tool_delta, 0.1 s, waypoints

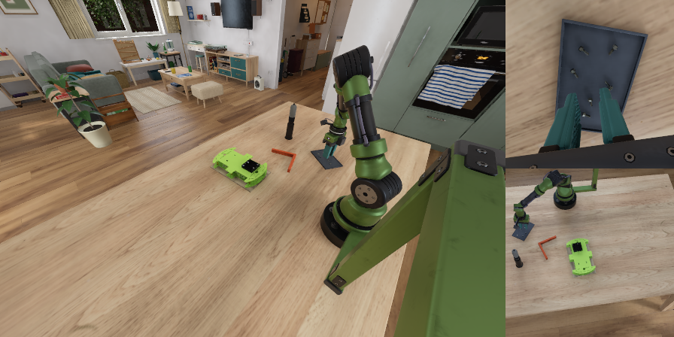R 377 514 671, 0 100 0, 83 0 56, 26. Camera 553, 0 67 74, 100 0 0

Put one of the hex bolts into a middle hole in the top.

R500499511500500500486
